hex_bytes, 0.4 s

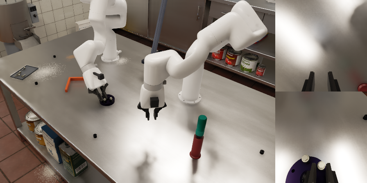R -187 813 1077, 45 70 -55, -77 0 -63, 18. L 63 731 838, 0 100 0, 99 0 12, 24. Camera 861, 0 59 81, 100 0 0

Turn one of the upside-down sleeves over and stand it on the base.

8277FE7DC800800800AE0800800800800800800BC5
